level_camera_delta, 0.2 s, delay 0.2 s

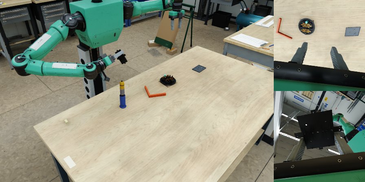R -107 569 1158, 70 -16 69, -50 59 64, 71. L 296 547 1569, 4 100 -8, 85 1 52, 58. Base. Camera 960, 0 59 81, 100 0 0

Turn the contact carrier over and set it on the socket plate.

R523452533503506481490 L500500500 B500500500
